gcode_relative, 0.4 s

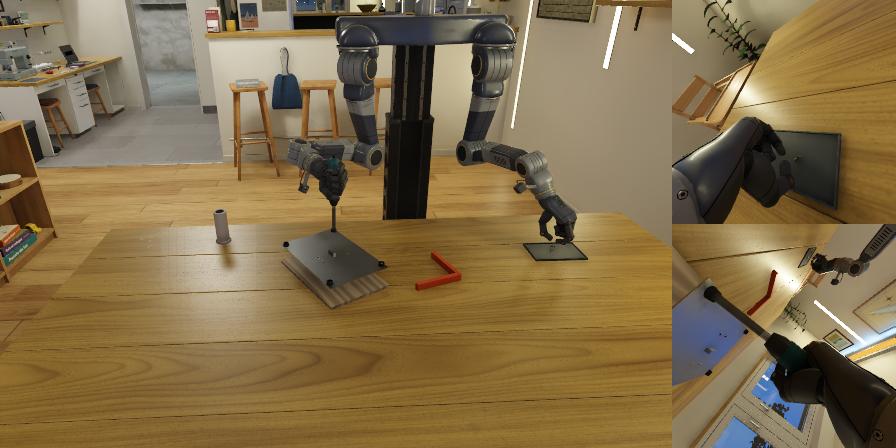R 430 -305 205, 99 -8 -10, 7 99 -14, 0, tips 35 64 103, 20 38 68, 5 37 68, -9 33 63, -22 31 60. L 420 336 27, 1 0 -100, -78 -62 -1, 1, tips 17 -35 106, 18 -59 108, 6 -43 74, -10 -40 66, -22 -39 60. Base. Camera 1568 -334 677, -90 3 -44, 4 100 -2

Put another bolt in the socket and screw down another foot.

T1 G91 G1 X2.0 Y-0.3 Z8.1
T1 M100 (little) 0.3 -0.1 -1.2
T2 G91 G1 X0.0 Y0.0 Z0.0 A0.0 B0.0 C0.0 S1.6
